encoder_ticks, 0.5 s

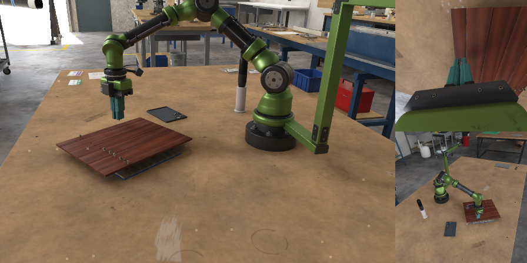R joints 41 48 41 81 -52 74 -60, 487 -130 75, 2 2 -100, -69 72 0, 6. Camera 472 911 459, -22 -89 -40, -97 23 2
2515,2589,2514,2969,1458,2885,1368,6

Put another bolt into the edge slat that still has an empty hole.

2343,2673,2500,2808,1286,3014,944,0
